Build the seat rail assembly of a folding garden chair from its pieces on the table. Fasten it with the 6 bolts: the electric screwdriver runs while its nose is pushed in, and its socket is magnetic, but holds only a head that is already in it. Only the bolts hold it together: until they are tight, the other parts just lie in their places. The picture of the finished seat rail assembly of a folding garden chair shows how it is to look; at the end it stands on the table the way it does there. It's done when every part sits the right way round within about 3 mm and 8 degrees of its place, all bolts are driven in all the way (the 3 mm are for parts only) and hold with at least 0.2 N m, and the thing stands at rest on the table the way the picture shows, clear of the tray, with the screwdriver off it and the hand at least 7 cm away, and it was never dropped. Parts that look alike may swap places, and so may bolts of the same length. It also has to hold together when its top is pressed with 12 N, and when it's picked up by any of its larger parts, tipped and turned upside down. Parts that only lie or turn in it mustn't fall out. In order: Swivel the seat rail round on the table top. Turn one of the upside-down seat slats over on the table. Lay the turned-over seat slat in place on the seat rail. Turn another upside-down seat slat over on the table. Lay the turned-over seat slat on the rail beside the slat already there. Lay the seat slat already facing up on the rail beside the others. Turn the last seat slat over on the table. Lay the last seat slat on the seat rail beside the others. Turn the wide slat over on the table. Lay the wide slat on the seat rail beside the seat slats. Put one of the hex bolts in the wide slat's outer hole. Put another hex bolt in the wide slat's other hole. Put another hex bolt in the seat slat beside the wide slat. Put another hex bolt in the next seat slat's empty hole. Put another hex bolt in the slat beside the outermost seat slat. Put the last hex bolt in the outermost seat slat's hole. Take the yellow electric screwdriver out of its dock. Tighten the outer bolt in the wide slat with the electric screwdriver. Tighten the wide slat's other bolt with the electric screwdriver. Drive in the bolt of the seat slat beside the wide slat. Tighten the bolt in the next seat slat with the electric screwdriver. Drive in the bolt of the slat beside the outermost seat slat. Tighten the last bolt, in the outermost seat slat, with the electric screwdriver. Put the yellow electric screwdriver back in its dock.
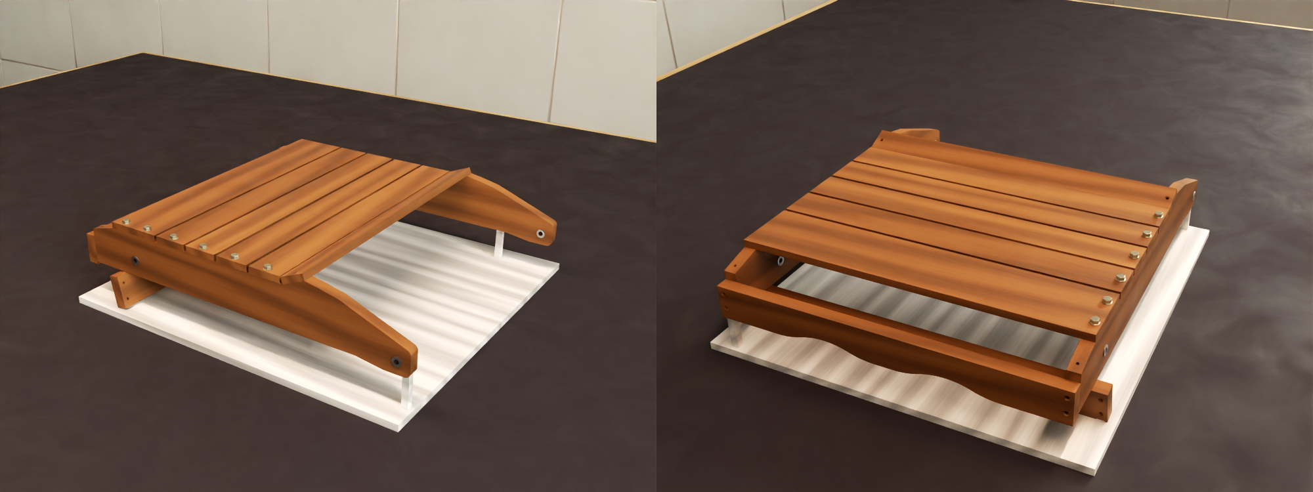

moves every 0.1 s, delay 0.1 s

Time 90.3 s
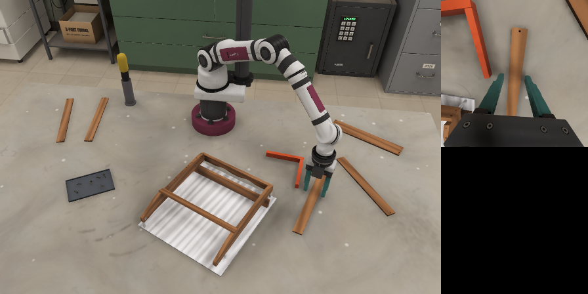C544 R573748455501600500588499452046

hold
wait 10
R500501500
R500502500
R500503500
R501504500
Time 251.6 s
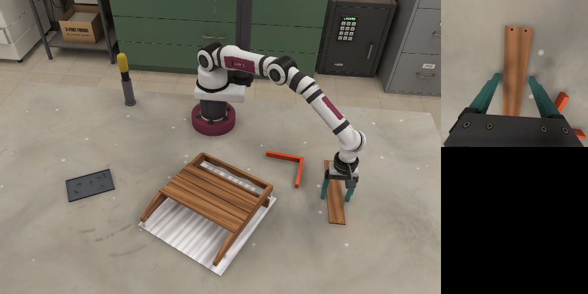C544 R592750449500600499401500516065

R500500500500499500460
R500500500500500500490
R500500500500500500490
R500500500500500500490
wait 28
R500496500
R500485499
R495474497500503500500
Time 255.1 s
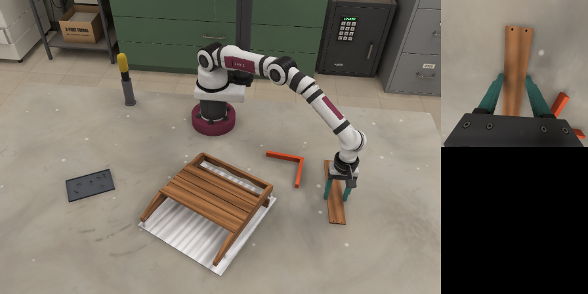C544 R592749449500600499401500515047

R483468491499511501500
R471468485498518501500
R461473483498523501500
R455477483498527501500
R451479485498528501500
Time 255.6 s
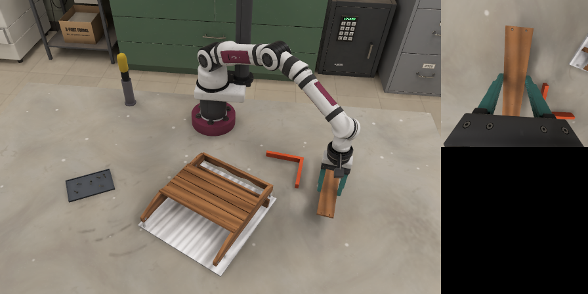C544 R582735443500600497407501538047

R449481488498528502500
R448483492498529502500
R447485496498530501500
R447487501497530501500
R447490505497530501500
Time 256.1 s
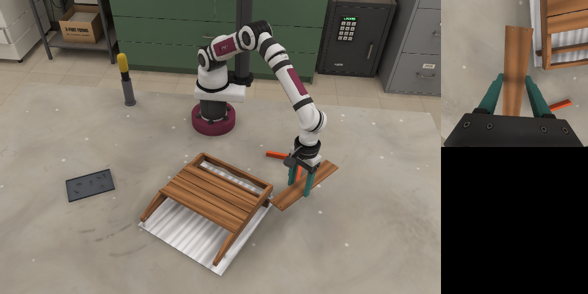C544 R555725437498600493439504579047

R447492508498530501500
R446494512498531500500
R447497517498531500500
R448499521498531500500
R451499524497531499500
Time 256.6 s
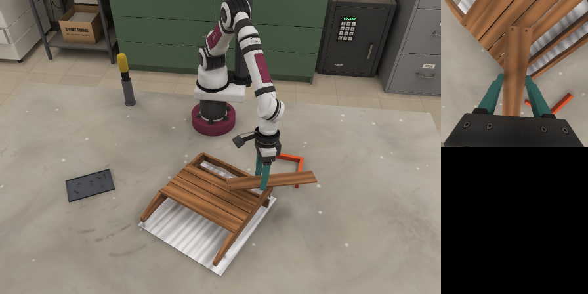C544 R526721442495599490490509599047

R454499528497531499500
R456500532498532499500
R461503532498530499500
R471508526498523499500
R482514518499515500500
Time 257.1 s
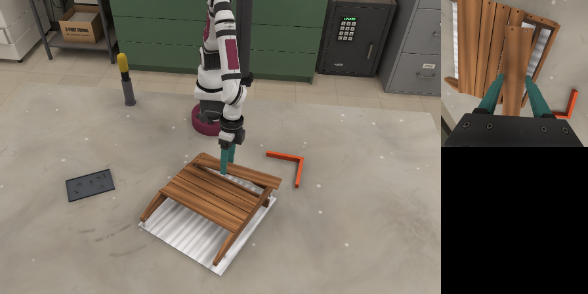C544 R501721456493599488545514588047

R491518509500507500500
R497518503
R500510501
hold
R500500500
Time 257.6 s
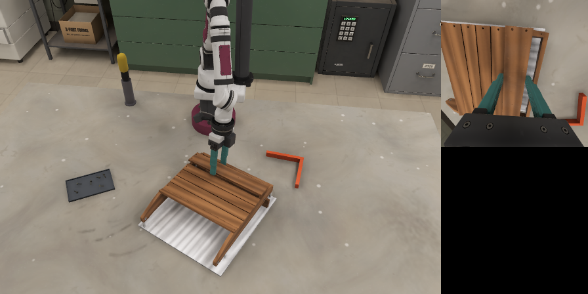C544 R496728461492599488557515581047

hold
hold
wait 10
R500501500500501500500
R500503500
R500503500
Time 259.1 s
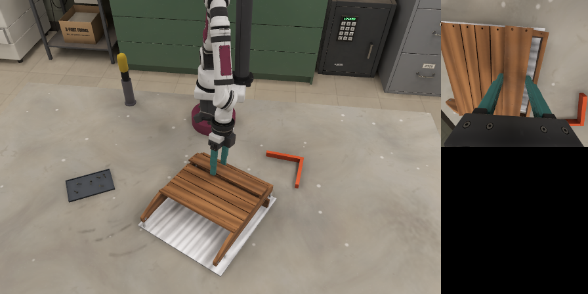C544 R496729461491599488557515581047

R500502500
R500502500
R500502500
R500502500
R500502500
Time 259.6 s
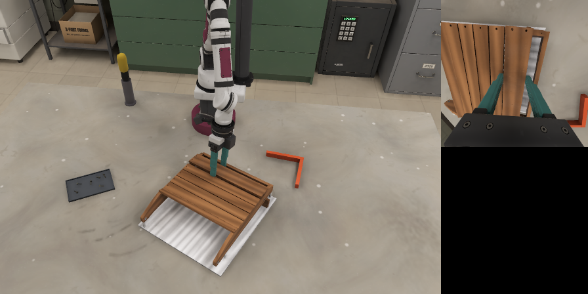C544 R496730461491599488557515581047

R500502500
R500500500
hold
hold
hold
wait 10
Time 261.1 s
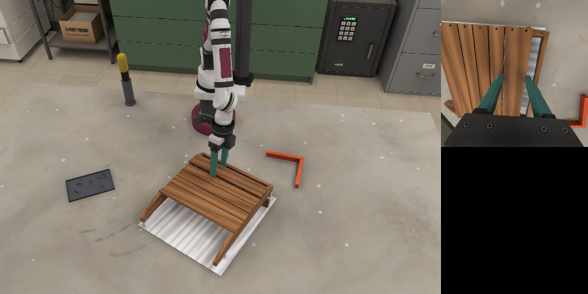C544 R496730461491599488557515581047

hold
hold
R500500500500500500514
R500500500500500500508
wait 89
R500493500
R500481500
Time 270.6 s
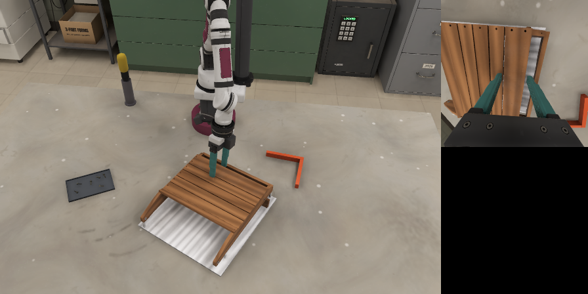C544 R496730461491599488557515581055

R491475500500503500462
R474477501502507500500
R460485501503510500500
R451494498503511500500
R448500493503512501500
